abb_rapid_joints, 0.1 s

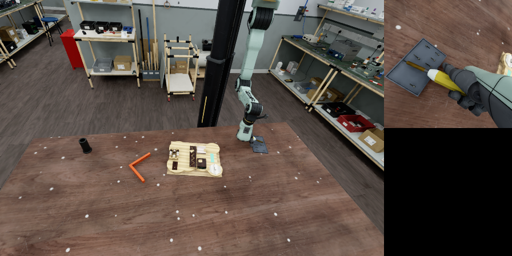R joints 59 4 100 -4 -105 1, 271 -311 784, -35 50 -79, 35 -72 -61, 0, tips 80 114 95, 28 41 85, 7 39 69, -16 37 60. Torso joints 686. Base. Camera 408 -1215 1592, -37 64 -68, 82 57 9
MoveAbsJ [58.9,4.2,99.6,-4.2,-104.6,1.0], vmax, fine, tool0;
g_MoveTo 0.0;
Set_thumb [79.9,114.3,95.1];
Set_index [28.1,40.5,85.0];
Set_middle [6.5,38.6,69.4];
Set_ring [-15.8,37.0,59.9];
Set_torso [685.6];
Set_base [0.0,0.0,0.0];

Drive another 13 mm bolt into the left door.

MoveAbsJ [58.7,4.2,99.6,-4.2,-104.4,1.0], vmax, fine, tool0;
Set_thumb [78.7,114.0,95.6];
Set_index [28.3,40.9,81.9];
Set_middle [6.4,42.4,68.5];
Set_ring [-15.9,41.8,58.5];
